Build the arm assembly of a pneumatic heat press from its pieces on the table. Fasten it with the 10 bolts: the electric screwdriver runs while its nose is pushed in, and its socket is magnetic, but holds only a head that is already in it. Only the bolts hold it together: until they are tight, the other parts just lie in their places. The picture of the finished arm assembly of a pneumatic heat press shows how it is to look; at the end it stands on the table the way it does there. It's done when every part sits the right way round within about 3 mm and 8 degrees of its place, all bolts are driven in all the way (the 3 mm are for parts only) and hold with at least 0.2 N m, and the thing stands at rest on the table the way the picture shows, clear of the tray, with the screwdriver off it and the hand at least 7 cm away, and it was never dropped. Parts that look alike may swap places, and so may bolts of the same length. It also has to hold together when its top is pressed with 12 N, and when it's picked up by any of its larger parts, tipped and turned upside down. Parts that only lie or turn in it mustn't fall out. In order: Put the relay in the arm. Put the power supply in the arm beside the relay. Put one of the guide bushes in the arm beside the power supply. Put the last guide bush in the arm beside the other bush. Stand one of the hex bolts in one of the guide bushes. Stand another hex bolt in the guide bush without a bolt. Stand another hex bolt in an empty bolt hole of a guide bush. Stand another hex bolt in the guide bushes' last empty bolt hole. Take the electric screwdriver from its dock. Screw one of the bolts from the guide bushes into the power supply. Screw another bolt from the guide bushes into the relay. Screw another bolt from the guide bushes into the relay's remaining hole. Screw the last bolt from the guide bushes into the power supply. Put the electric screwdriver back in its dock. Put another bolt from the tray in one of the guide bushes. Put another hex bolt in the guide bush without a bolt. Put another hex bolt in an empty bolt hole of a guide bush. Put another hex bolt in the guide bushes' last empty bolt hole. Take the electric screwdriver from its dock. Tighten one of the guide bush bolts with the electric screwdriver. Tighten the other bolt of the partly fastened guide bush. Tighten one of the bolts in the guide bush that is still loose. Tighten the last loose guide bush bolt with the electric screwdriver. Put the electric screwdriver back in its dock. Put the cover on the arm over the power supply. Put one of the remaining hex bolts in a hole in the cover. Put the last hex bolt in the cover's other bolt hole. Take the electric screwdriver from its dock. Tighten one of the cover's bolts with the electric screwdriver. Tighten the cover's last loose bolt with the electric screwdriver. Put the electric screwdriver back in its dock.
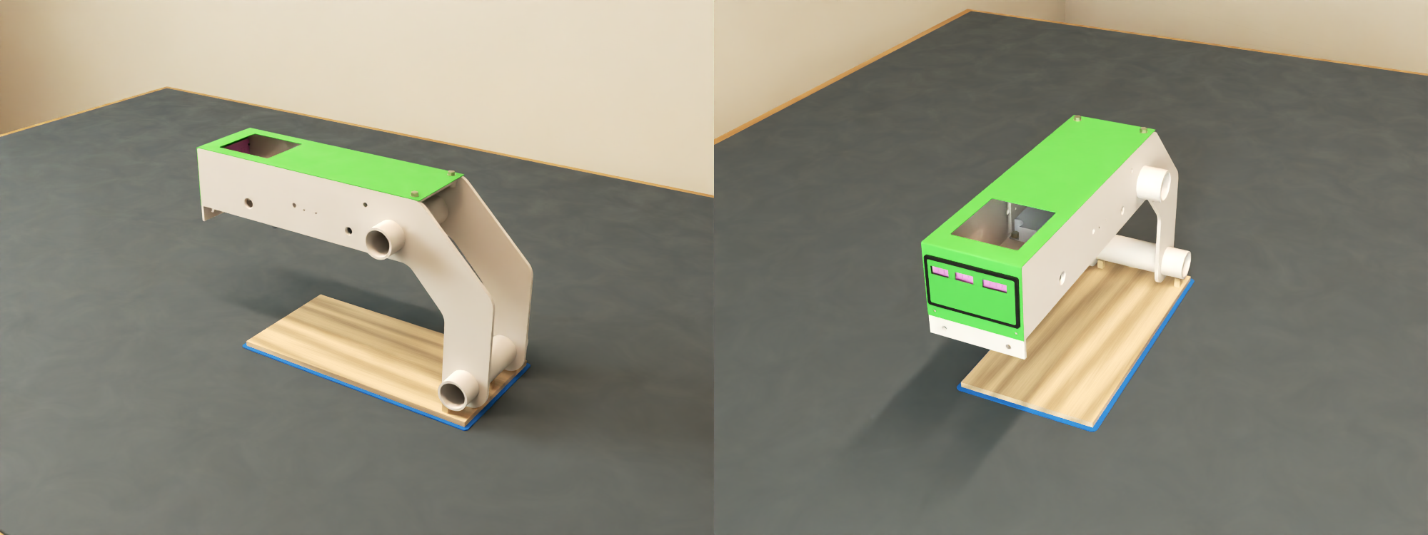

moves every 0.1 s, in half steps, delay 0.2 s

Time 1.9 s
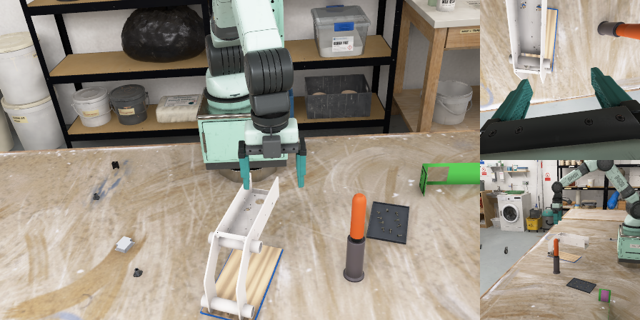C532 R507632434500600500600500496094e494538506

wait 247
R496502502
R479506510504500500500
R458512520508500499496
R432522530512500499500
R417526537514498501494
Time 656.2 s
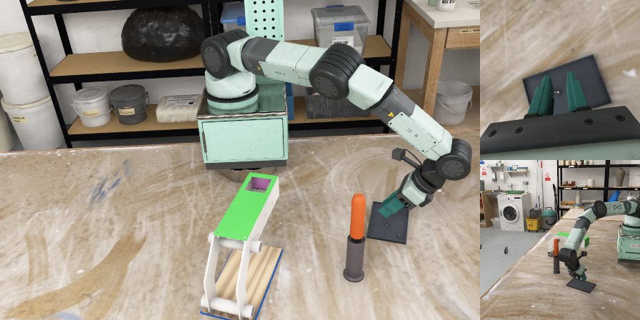C532 R579694485443578524539500592024e551605500

R498494496504440522500
R499494492500442522500
R501498492498442522500
R501500494496442522500e525500538
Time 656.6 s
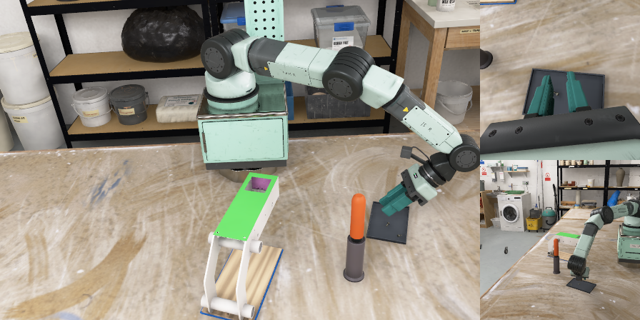C532 R579693484426567498497500600024e559609509

R503500492494442521500
R505504492492440521500
R507506491490442519500
R507510491489448517500
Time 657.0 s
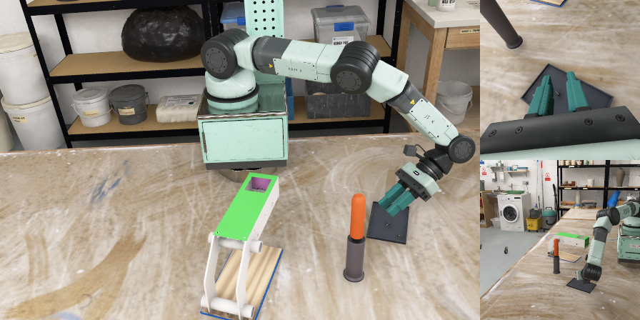C532 R579693482425554462455500589024e564607518

R507514491489454513500
R506514495491466509500
R504508498494478505500
R502504498496488502500
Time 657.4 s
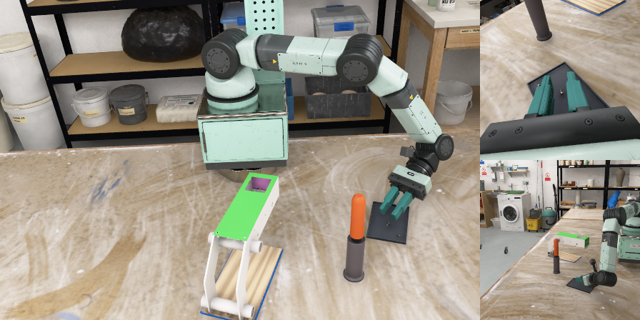C532 R581696480437543435428500569024e568606525

R500502498498494502500
R500502500500496502500
hold
hold
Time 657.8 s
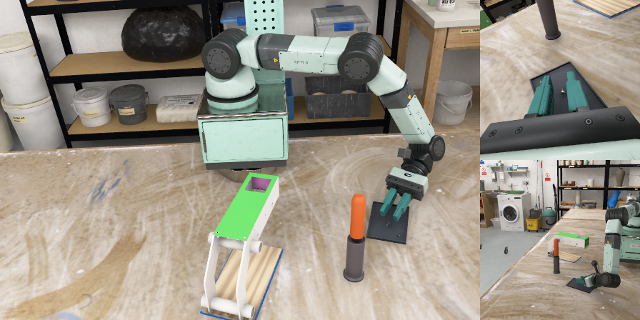C532 R581696480441541430423500564024e568606526

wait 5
R500502500500500500486
R500504500500504500500
R500508500500506500500
R500510500500506500500
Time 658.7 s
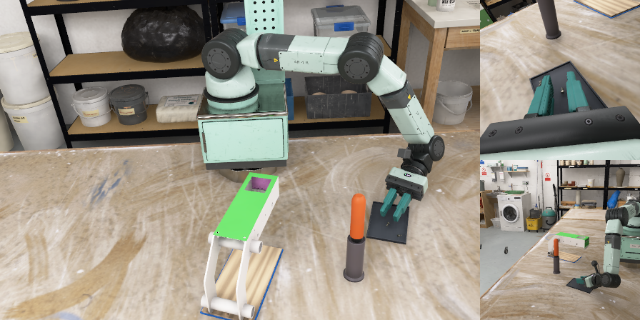C532 R581697480441541431424500565021e568607526

R500512500
R500512500
R500510500
R500508500
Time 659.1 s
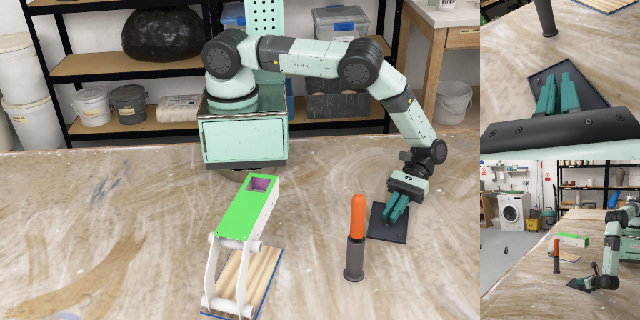C532 R581699480439541433426499567010e568610526

R500506500
R500506500
R500506500
hold
